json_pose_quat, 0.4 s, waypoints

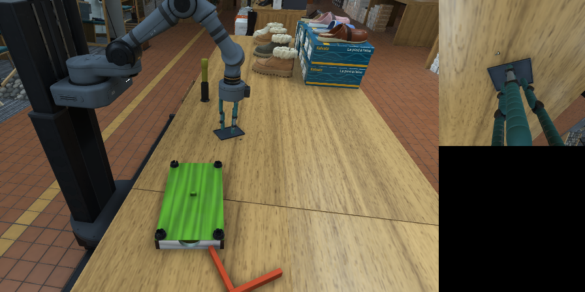R 612 43 33, 0 0 -100, -43 -90 0, 42. Base. Camera 708 -931 610, -12 81 -57, 99 15 2
{"arm": {"position": [0.612, 0.043, 0.033], "rotation": [0.001, -0.976, 0.218, 0.002], "gripper": 0.042}, "base": [0.000, 0.000, 0.000]}

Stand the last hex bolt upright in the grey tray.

{"arm": {"position": [0.630, 0.031, 0.039], "rotation": [0.000, -0.996, 0.086, 0.002], "gripper": 0.041}, "base": [0.000, -0.001, 0.000]}
